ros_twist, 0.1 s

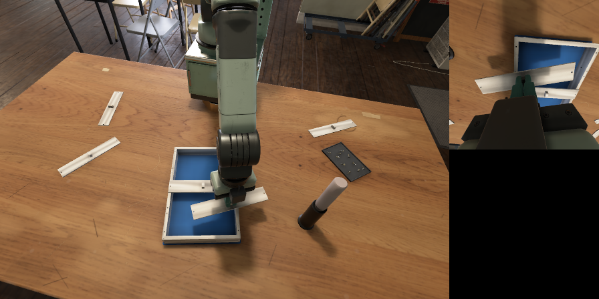R 515 130 103, 0 0 -100, 49 -87 0, 7. Camera 777 154 651, -61 -11 -79, -22 97 4

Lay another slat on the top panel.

twist: {linear: {x: 0.171, y: -0.128, z: -0.025}, angular: {x: 0.02, y: -0.06, z: -0.64}}
gripper: {position: 0.000}
